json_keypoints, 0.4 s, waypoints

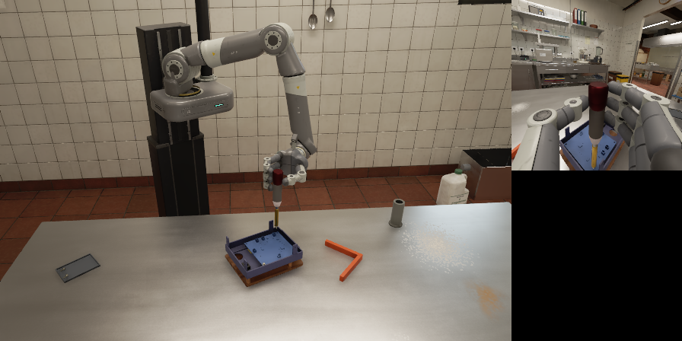R 615 63 245, 58 -81 2, -81 -58 2, 27, tips 0 -24 175, 30 26 178, 0 26 178, -30 24 177. Base. Camera 1544 -600 883, -75 47 -47, 53 84 -2
{"arm": {"points": [545.1, 160.1, 242.4, 634.4, 76.5, 244.9, 596.1, 48.9, 245.7], "thumb": [0.0, -24.3, 174.6], "index": [30.3, 26.4, 177.8], "middle": [0.0, 26.2, 177.9], "ring": [-30.3, 23.7, 177.2]}, "base": [0.0, 0.0, 0.000]}

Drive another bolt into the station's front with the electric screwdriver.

{"arm": {"points": [544.3, 159.6, 238.7, 627.4, 71.5, 240.8, 601.4, 52.8, 241.3], "thumb": [0.0, 3.3, 161.9], "index": [30.3, 11.2, 172.7], "middle": [0.0, 9.9, 172.7], "ring": [-30.3, 8.1, 171.7]}}
